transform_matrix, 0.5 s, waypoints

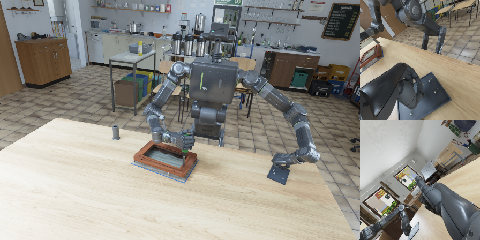R 470 -7 227, -37 93 7, 92 35 18, 0, tips 66 95 80, 22 43 73, 6 38 69, -11 36 68, -27 38 71. L 309 451 24, -21 5 -98, 44 90 -5, 0, tips 18 -40 105, 19 -53 107, 6 -45 63, -10 -43 56, -22 -42 51. Base. Camera 1392 79 779, -87 -17 -45, -23 97 7
right matrix: -0.142 0.919 -0.368 0.470 -0.133 0.351 0.927 -0.007 0.981 0.181 0.073 0.227; gripper: 0.000; thumb: 0.066 0.095 0.080; index: 0.022 0.043 0.073; middle: 0.006 0.038 0.069; ring: -0.011 0.036 0.068; little: -0.027 0.038 0.071
left matrix: -0.875 0.437 -0.207 0.309 0.437 0.898 0.048 0.451 0.208 -0.048 -0.977 0.024; gripper: 0.000; thumb: 0.018 -0.040 0.105; index: 0.019 -0.053 0.107; middle: 0.006 -0.045 0.063; ring: -0.010 -0.043 0.056; little: -0.022 -0.042 0.051
base: 0.000 0.000 0.000

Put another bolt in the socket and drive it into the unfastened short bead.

right matrix: -0.142 0.919 -0.368 0.470 -0.132 0.351 0.927 -0.008 0.981 0.180 0.072 0.235; thumb: 0.064 0.096 0.080; index: 0.022 0.043 0.069; middle: 0.005 0.041 0.065; ring: -0.012 0.038 0.064; little: -0.027 0.038 0.068
left matrix: -0.895 0.346 -0.282 0.318 0.344 0.937 0.060 0.426 0.285 -0.043 -0.958 0.026; thumb: 0.019 -0.046 0.102; index: 0.019 -0.048 0.105; middle: 0.006 -0.044 0.063; little: -0.021 -0.042 0.051
